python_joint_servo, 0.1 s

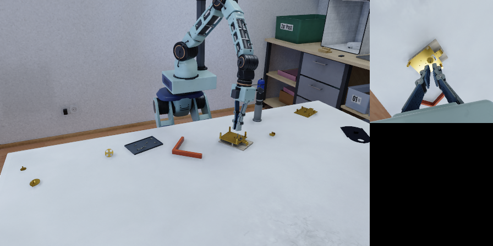R joints -31 39 -26 101 10 40 84, 551 53 87, 9 -15 -98, 98 16 7, 10. Torso joints 313. Base. Camera 1583 -561 663, -85 30 -43, 34 94 -1
arm.servo_j([-0.535, 0.689, -0.456, 1.758, 0.178, 0.690, 1.459])
arm.gripper.move(0.010)
torso.move(0.313)
base.move(0.000, 0.000, 0.000)

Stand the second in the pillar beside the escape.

arm.servo_j([-0.540, 0.676, -0.462, 1.753, 0.172, 0.710, 1.461])
